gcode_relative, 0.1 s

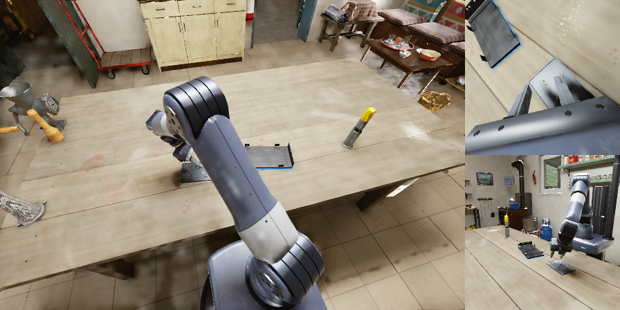R 501 128 64, -19 -52 -83, -83 54 -15, 46. Base. Camera 14 135 689, 60 -16 -78, -25 -97 0

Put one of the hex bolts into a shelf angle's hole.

G91 G1 X-0.7 Y-2.3 Z-2.6 A-3.4 B3.0 C5.0 S35.5
